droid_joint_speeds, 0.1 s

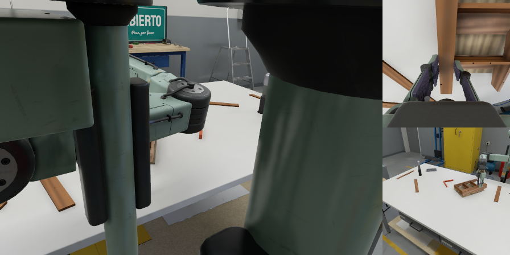R joints 86 88 -81 107 90 -99 49, 630 -269 80, 0 0 -100, -48 -88 0, 32. Torso joints 618. Base. Camera -175 -52 460, 75 -52 -40, -55 -83 5

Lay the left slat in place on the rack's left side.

[-0.01, -0.01, -0.02, -0.01, -0.02, 0.01, 0.00, 0.84, 0.000, 0.000, 0.000, 0.00]
